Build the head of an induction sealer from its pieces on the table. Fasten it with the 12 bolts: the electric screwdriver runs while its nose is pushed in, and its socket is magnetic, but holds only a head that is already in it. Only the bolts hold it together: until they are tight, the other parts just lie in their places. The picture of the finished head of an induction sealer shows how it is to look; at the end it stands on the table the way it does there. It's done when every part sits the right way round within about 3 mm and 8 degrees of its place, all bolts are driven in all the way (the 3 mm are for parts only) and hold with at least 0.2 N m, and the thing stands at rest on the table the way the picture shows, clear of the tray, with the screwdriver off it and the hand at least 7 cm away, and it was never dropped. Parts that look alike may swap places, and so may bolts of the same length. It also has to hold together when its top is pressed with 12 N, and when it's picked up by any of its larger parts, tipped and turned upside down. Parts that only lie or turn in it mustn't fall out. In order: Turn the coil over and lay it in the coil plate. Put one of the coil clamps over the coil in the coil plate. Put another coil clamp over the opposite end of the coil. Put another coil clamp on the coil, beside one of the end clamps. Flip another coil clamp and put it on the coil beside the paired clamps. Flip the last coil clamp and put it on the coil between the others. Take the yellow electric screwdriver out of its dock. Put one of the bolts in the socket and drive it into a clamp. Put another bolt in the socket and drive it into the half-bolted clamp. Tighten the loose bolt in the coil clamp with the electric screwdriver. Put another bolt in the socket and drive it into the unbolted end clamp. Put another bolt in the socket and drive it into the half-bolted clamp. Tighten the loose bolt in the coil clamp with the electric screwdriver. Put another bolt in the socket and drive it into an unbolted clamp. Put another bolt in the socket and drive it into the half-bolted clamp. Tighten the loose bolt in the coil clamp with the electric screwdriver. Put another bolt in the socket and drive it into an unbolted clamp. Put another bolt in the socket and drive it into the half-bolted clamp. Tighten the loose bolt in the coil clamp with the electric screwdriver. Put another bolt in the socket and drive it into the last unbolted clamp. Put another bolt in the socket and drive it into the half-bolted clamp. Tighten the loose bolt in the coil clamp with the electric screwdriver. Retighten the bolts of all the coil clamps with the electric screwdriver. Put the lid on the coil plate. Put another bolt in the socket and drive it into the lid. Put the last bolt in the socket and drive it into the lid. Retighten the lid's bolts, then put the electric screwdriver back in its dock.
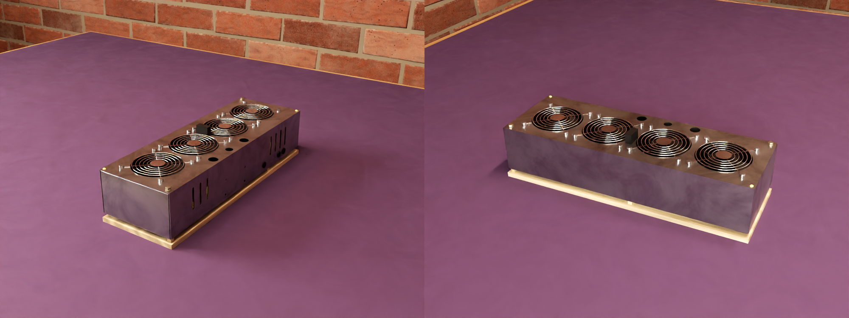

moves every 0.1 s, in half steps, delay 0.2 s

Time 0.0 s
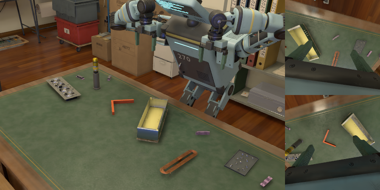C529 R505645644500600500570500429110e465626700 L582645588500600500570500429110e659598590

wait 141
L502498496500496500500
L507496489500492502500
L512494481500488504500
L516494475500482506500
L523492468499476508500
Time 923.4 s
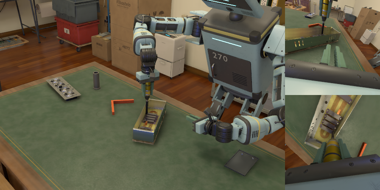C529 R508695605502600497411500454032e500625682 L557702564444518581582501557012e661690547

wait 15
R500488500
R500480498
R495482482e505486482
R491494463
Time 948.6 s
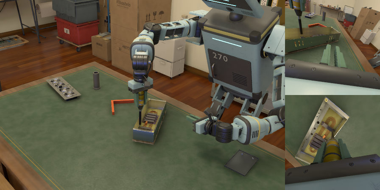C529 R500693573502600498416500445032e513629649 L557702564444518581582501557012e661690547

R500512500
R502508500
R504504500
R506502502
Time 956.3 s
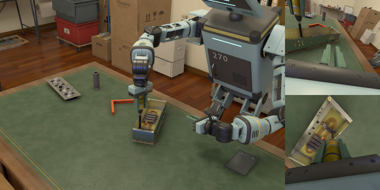C529 R500697572502600498423500437032e513631648 L557702564444518581582501557012e661690547

hold
hold
hold
hold
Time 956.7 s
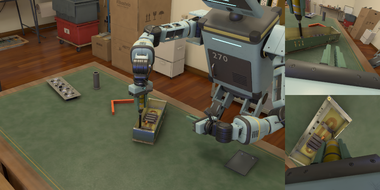C529 R500696572502600498423500437032e513630648 L557702564444518581582501557012e661690547

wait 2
R500498500500496500500
R500500502500492500500
R500502500
R502502500
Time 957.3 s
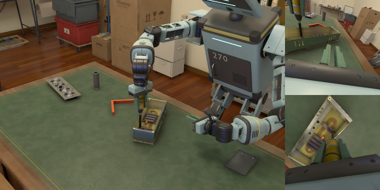C529 R500697572502600498424500435032e513631648 L557702564444518581582501557012e661690547

R502500500
R502498500
R500494500
R500488500
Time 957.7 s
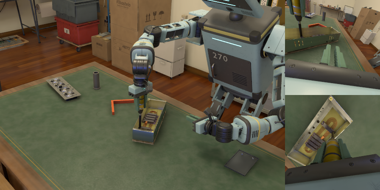C529 R500697572502600498425500434032e513631648 L557702564444518581582501557012e661690547

Re502488498
hold
hold
hold
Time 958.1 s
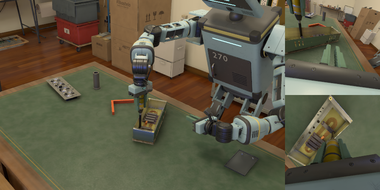C529 R500696572503600498425501434032e513630648 L557702564444518581582501557012e661689547

hold
hold
R500496500
R500500500
R500502500
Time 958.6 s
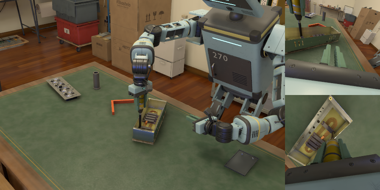C529 R500696572503600498425501434032e513630648 L557702564444518581582501557012e661690547

R500502500
hold
R502500500
hold
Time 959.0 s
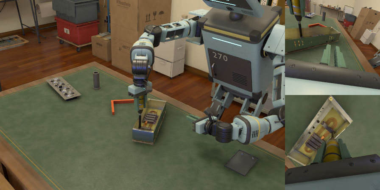C529 R500697572503600498425501434032e513630648 L557702564444518581582501557012e661690547

hold
hold
hold
hold
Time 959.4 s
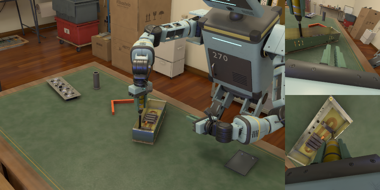C529 R500697572502600498425500434032e513630648 L557702564444518581582501557012e661690547

hold
hold
hold
hold
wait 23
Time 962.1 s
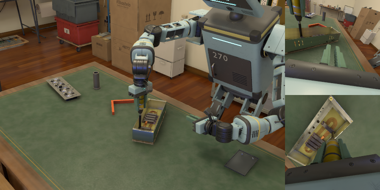C529 R500697572502600498425500434032e513630648 L557702564444518581582501557012e661690547

hold
hold
hold
hold
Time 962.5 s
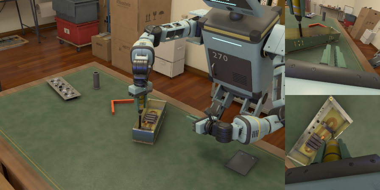C529 R500697572502600498425500434032e513630648 L557702564444518581582501557012e661690547

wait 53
R498500500500504500500
R498500500500506500500
R498498500500506500500
R498496500
R500496500500500502500
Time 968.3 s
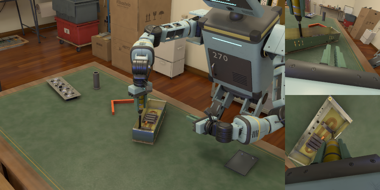C529 R500697572502600498423501436032e513630648 L557702564444518581582501557012e661690547

R500494500500498502500
hold
R500492500500502500500
R500492500500500502500
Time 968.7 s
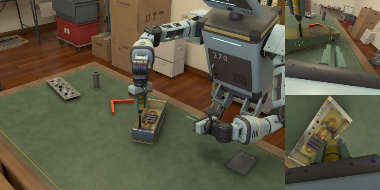C529 R500697572502600498423501436032e513630648 L557702564444518581582501557012e661690547

R500490500
R500490500
R500490500498502500500
hold
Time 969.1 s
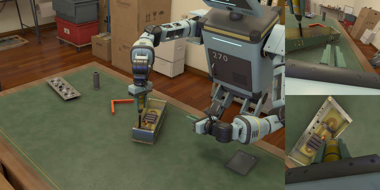C529 R500696572502600498423500436032e513630648 L557702564444518581582501557012e661690547

hold
hold
hold
hold
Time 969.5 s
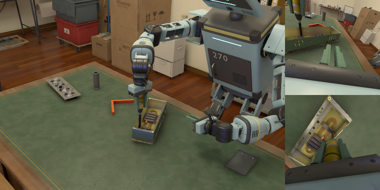C529 R500696572502600498423500437032e513630648 L557702564444518581582501557012e661690547

hold
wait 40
R500498500
R500502500
R502504498
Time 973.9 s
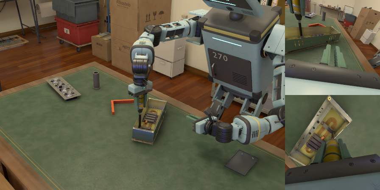C529 R500696572502600498422500437032e513630648 L557702564444518581582501557012e661690547

R502502498
hold
hold
hold
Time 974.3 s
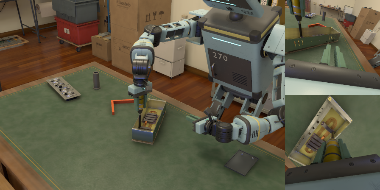C529 R499697572502600498422500437032e513630648 L557702564444518581582501557012e661690547

hold
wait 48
L498500500500500502488
L488500497494500506500
L472500494485498511500
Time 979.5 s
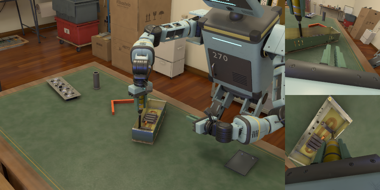C529 R500697572502600498422500437032e513630648 L557702564443517581582501557003e660690548

L449502488470496522500
L429504482455494533500
L414504477443494538500
L404506474435496541500
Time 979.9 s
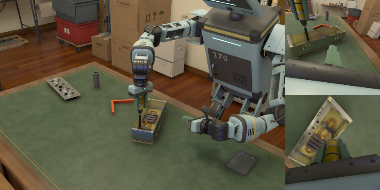C529 R500697572502600498422500437032e513630648 L549703562440523576580520557000e656689548

L396508474429500539500
L394510474427502536500
L396508474425504534500
L402506474426504528500
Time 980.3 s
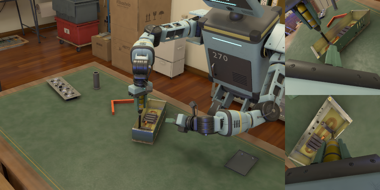C529 R500697572502600498422500437032e513630648 L525704557429538559563571531000e637683551

L412504477432504523500
L427506480442506518500
L449504486459504511500
L469500490475502506500
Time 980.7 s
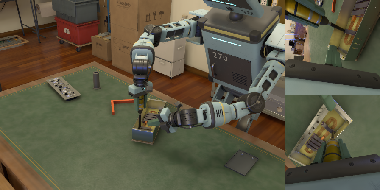C529 R500697572502600498422500437032e513630648 L506706553423548541548587489000e621675556

hold
hold
hold
L500500500
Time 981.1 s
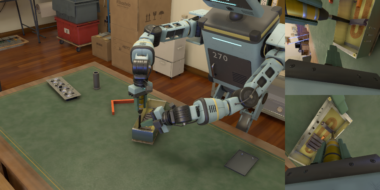C529 R500697572502600498422500437032e513630648 L502706551422550537545587479000e617672557

hold
L500500500
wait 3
L500500500498500500500
hold
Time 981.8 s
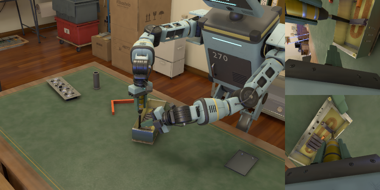C529 R500697572502600498422500437032e513630648 L502706551422550537545587479000e617672557

hold
hold
hold
hold
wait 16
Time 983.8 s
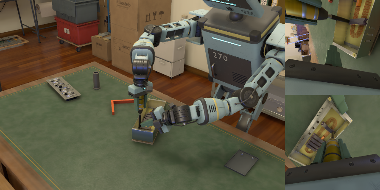C529 R500697572502600498422500437032e513630648 L501706551422550536546586478000e617672557

hold
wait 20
L500504500
L500510502
L502512502
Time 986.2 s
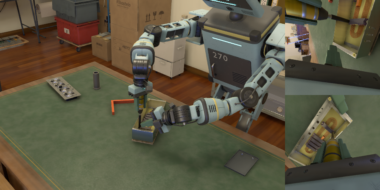C529 R500697572502600498422500437032e513630648 L501706551422551536546586478000e617672557

L502512500
L500512498
L500510500
L500510500
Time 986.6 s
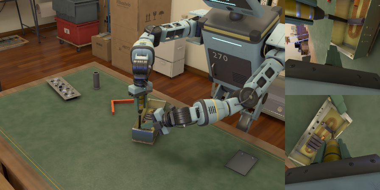C529 R500697572502600498422500437032e513630648 L502709551422551536546586478000e617673558

L500510500
L500510500
L500510500
L502510500
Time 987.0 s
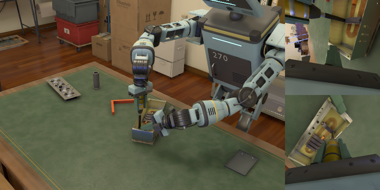C529 R500697572502600498422500437032e513630648 L501711551422550536545586478000e616673559

L502510500500500500500
hold
R500498500500500500500 L500500500
hold
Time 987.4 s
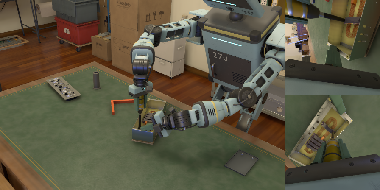C529 R500697572501600498422500437032e513630648 L502711551421549536545587478000e616673560

hold
hold
hold
hold
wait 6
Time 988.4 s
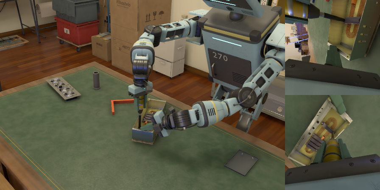C529 R500697572502600498422500437032e513630648 L501711551421550536545587478000e616673559

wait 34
L502502498
R498498500 L502504498
hold
hold
R500496500
R500494500
hold
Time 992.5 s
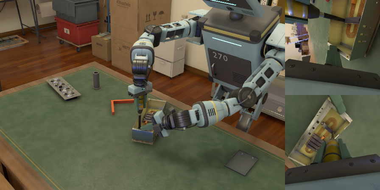C529 R499697572502600498422500437032e513630648 L502711551421550536545587478000e616673559

hold
hold
hold
hold
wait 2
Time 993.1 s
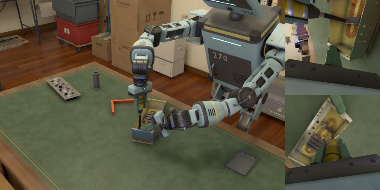C529 R500697572502600498422500437032e513630648 L502711551421550536545587479000e616673559

hold
hold
hold
hold
